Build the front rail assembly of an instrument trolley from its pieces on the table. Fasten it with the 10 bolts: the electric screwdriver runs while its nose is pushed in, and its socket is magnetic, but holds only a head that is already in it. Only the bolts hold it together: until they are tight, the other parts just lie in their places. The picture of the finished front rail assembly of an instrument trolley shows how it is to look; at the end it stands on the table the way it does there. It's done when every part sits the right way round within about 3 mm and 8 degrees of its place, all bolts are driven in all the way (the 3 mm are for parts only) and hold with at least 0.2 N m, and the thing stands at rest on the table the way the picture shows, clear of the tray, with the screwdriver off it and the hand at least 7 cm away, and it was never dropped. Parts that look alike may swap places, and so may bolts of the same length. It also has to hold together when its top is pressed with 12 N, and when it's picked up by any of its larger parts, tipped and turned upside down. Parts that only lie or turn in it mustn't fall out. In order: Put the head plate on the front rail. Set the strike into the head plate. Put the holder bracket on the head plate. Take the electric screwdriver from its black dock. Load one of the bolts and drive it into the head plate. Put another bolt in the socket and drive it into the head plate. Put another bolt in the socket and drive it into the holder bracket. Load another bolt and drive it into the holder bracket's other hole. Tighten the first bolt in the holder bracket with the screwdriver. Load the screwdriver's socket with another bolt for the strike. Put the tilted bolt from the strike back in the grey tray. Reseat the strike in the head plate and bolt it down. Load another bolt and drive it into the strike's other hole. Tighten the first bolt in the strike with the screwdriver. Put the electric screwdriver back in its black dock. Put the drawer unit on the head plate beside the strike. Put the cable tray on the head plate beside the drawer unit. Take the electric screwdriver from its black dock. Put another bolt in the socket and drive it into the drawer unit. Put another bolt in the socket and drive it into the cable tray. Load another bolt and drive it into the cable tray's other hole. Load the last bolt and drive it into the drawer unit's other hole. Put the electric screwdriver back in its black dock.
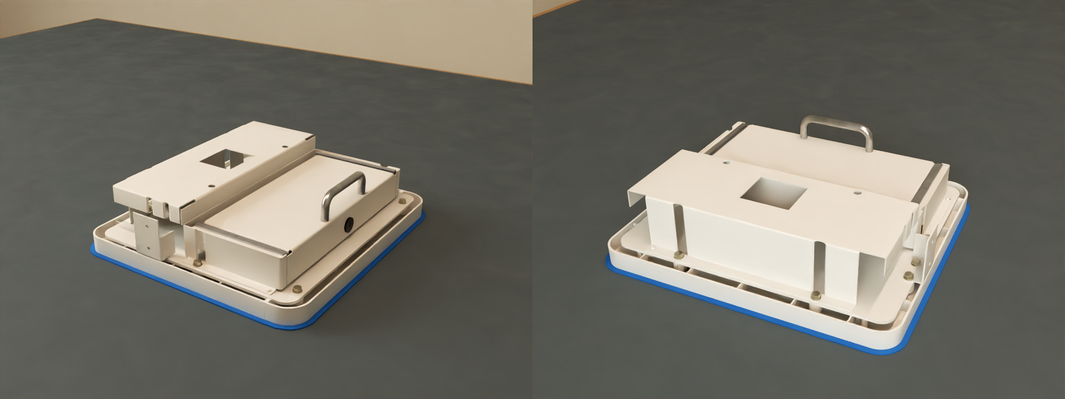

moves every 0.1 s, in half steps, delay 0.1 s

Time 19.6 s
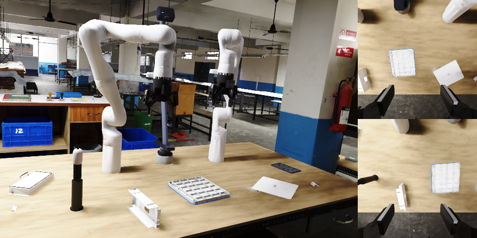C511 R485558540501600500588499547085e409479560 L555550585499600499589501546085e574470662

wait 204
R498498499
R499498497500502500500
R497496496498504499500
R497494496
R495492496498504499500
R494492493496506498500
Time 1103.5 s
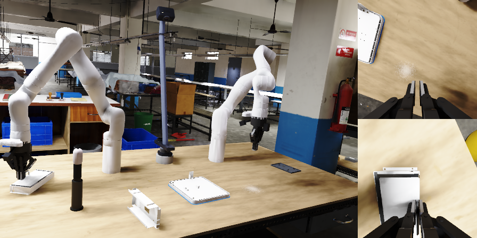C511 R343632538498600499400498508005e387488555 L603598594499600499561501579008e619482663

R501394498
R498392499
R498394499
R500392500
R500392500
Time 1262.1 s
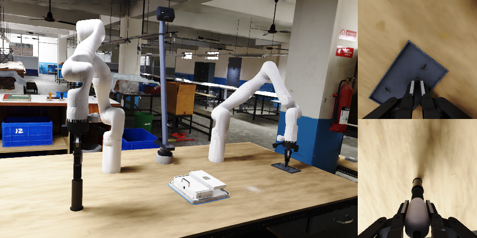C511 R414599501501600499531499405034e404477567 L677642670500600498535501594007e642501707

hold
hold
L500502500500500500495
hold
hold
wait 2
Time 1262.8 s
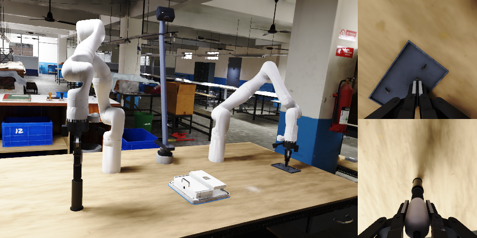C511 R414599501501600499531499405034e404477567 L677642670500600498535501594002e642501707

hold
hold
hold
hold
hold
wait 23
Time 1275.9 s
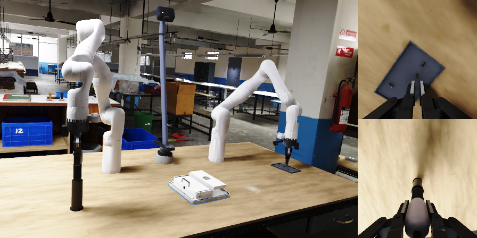C511 R414599501501600499531499405034e404477567 L677637669500600498535501594008e639499708

L499492502
hold
hold
hold
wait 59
L498504499500502500500
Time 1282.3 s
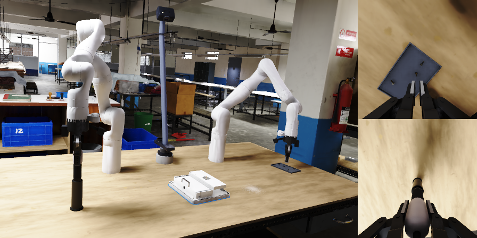C511 R414599501501600499531499405034e404477567 L677634670500600498535501594008e637498709

L499516497
L497526496500504500500
L497530496
L501526498500502500500
L501520498
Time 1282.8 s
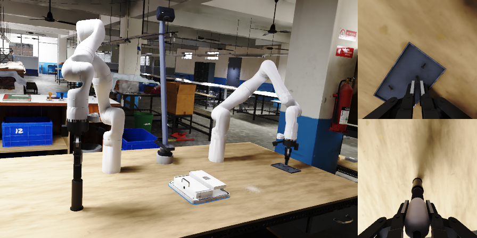C511 R414599501501600499531499405034e404477567 L677639669500600498537501593008e640500708

L502512501
L500506500
L500502500500500500492
hold
hold
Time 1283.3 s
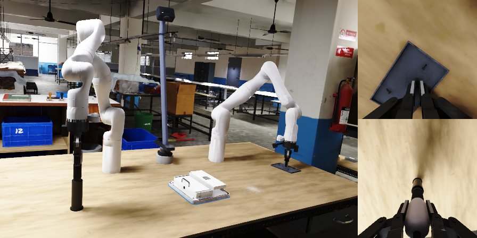C511 R414599501501600499531499405034e404477567 L677642669500600498537502593007e642502707

hold
hold
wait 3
L500502500500500500508
hold
hold
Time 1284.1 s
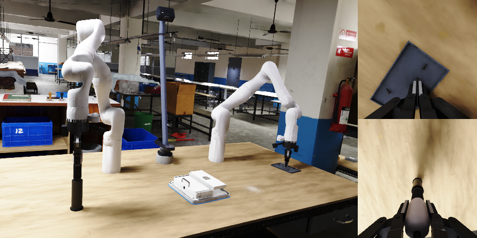C511 R414599501501600499531499405034e404477567 L677642669500600498537502593002e642502707

hold
hold
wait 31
L500500500
R500482500 L500482500
R500460500 L498456499
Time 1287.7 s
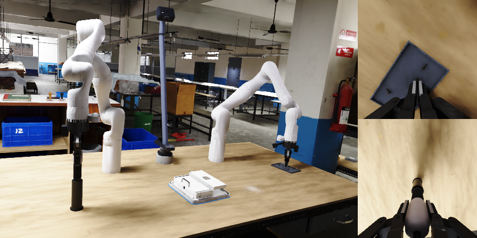C511 R414599501501600499531499405034e404477567 L677642669500600498537502593003e642502707

R501440498 L500426500
R503438499 L496410498
R503436499 L483414481500498509500
R500434500 L460434454499496520500
R502422501 L443464433501496529500
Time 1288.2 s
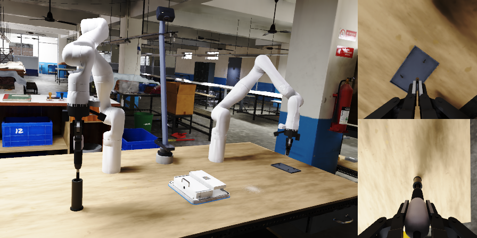C511 R415583501501600499531499405034e407475573 L674622666496600498536503593003e631493709

R507410503 L435486423502494532500
R527418517 L428502419503492535500
R556442536 L425504420503492535500
R579466549 L423504424502494537500
R585482554 L423504425502494537500
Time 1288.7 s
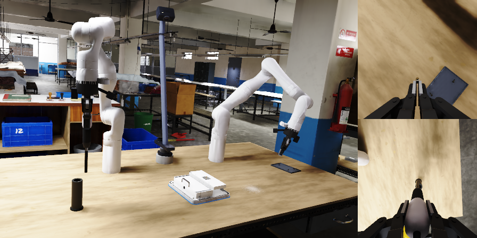C511 R423565506501600499531499405034e412472582 L656619647468595500528509595003e640497698

R588492557 L419504428504492537500
R587492559 L416504429504492537500
R590488558 L415502433504494537500
R588490557 L413500436504494537500
R586490557 L414500439505494536500
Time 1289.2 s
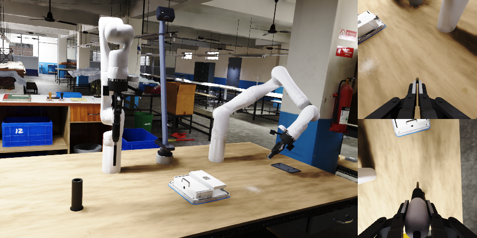C511 R447562522500600499531499405034e420469594 L634619628439579501519513597003e653509685

R584490556 L410500442507494537500
R588490557 L409500445506494538500
R588490557 L407502449506494538500
R588490557 L407502453507494537500
R588490557 L403500456507496537500
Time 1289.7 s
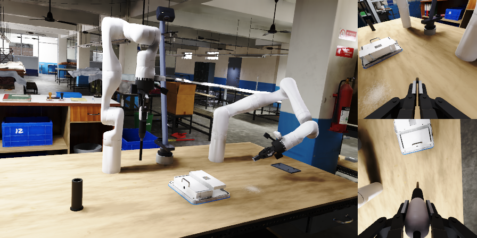C511 R470560537500600499531499405034e422469598 L609619614416554503510510599003e664525673

R588492557 L402500460507494537500
R589492556 L398502463509496537500
R587492555e512506448 L398502467509496537500
R589490556 L401500471507496537500
R588490557 L412498476507496532500
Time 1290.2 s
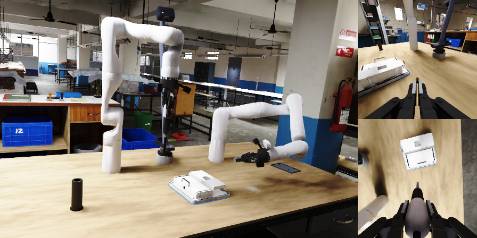C511 R494558552500600499531499405034e424470590 L582619604403523504505504600003e670547660

R588492557 L425498482507498528500
R589492556 L452498490503498517500
R587492555 L482500496501498507500
R587490555
R586490557
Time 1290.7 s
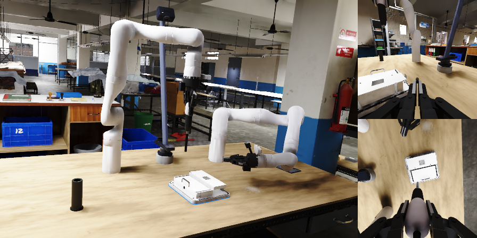C511 R518556567500600499531499405034e438473575 L568619601400506503503500600003e672563653

R588490557 L500500500
R588492557
R578492550
R566494543
R543494527
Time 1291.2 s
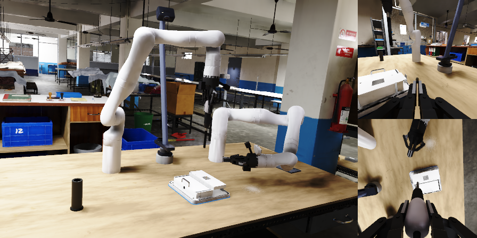C511 R540554581500600499531499405034e461481571 L568619601400506503503500600003e672563653

R517498510
R502498501
R497498501500500500500
hold
R500498500
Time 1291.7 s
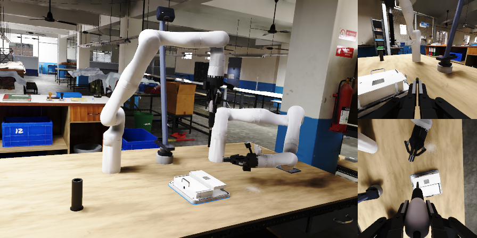C511 R544553584500600499531499405034e466483572 L568619601400506502503500600003e672563653

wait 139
R502498501
R519506516
R542516533
R561526549
R571530556
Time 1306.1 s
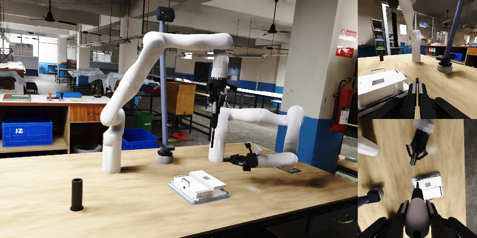C511 R550556588500600499531499405034e471485573 L568619601400506503503500600003e672563653

R573532561
R570532558
R550532539
R524534520
R508522506
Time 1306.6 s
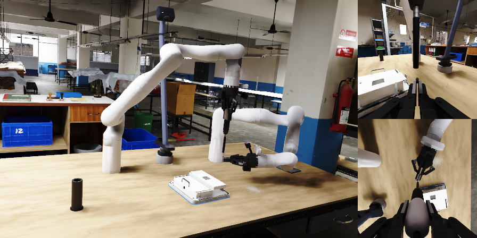C511 R565564601499600499531499405034e491496581 L568619601400506503503500600003e672563653

R502508501
hold
hold
Re498494510 Le504516511
R500498500
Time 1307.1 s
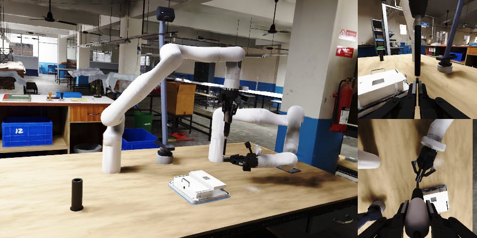C511 R566567601500600499531499405034e491496580 L568619601400506503503500600003e672563653

hold
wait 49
R500496500
R500494500
R500492500
hold
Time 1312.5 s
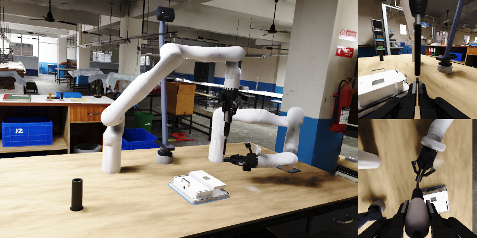C511 R566567601500600499531499405034e491495582 L568619601400506503503500600003e673565654

hold
hold
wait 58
R498502499
R495508496
R494510493501502498500
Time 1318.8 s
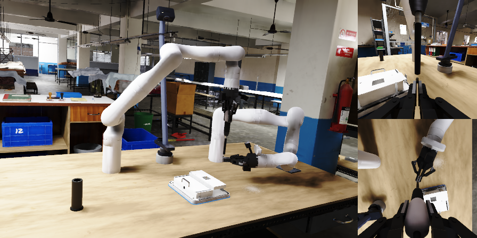C511 R566567601500600499531499405034e491495582 L568619601400506503503500600003e673565654

R496508494
R498504499
R499506502
R500508500
R500508500
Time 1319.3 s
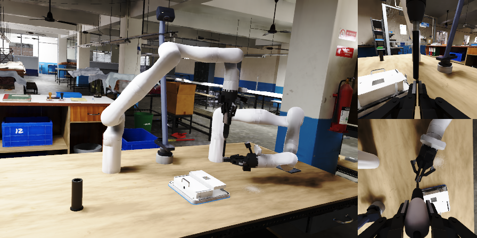C511 R565569601501600499530499405034e489494580 L568619601400506503503500600003e673565654

R501508498
hold
R500500500
R500492500
R501486503497498501500
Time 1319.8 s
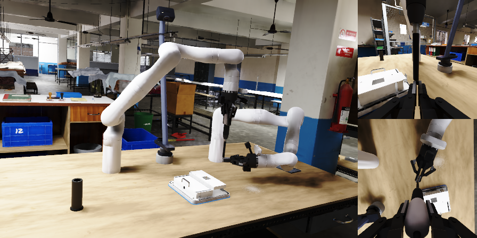C511 R566570600501600500530499405034e489494580 L568619601400506502502500600003e673565654

R502484510
R501486512497500501500
hold
hold
hold
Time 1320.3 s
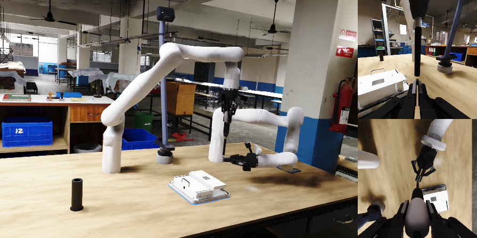C511 R566567602500600498531498405034e490495582 L568619601400506503503501600003e673565654

hold
Re494488531 Le507528519
Re494488531
Re494488531
hold
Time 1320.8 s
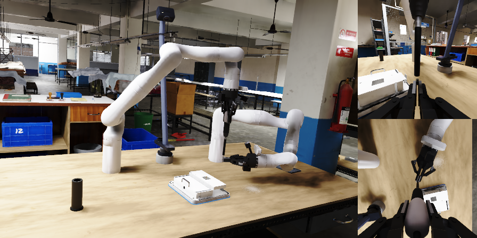C511 R566568602500600498531498405034e490495582 L568619601400506503503500600003e673569657

hold
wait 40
R497502501
R494504499501500498500
R494506499502500496500
R498504499
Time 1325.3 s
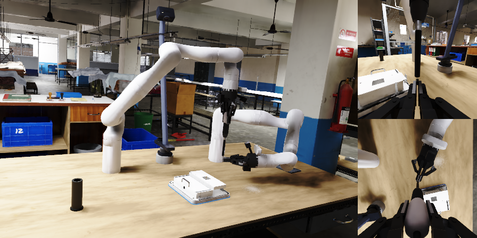C511 R565569602501600498531498405034e489494582 L568619601400506503503500600003e673569657

R500510500
R501514498
R500518500
R498520499
R500518500
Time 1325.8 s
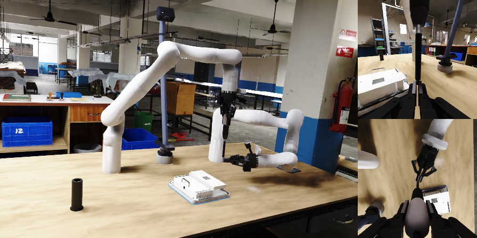C511 R565571602502600498531498405034e488493581 L568620601400507502502500600003e673569657

hold
R498502499
R498492499
R498494499 L500494500
R500500500
